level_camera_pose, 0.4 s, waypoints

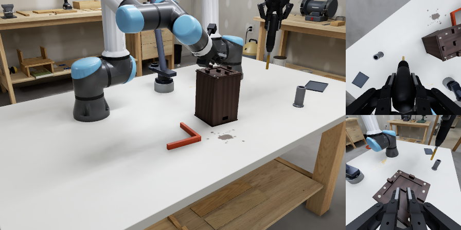R 154 293 1120, 41 53 74, 88 0 -48, 14. L 389 181 1242, -1 100 0, -100 -1 -9, 33. Camera 544, 0 42 91, 100 0 0
R538573530541553574588500452014 L597545561499600500400499491033

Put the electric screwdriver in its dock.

R526569513541553574588500452030 L620554566500600500404500471023
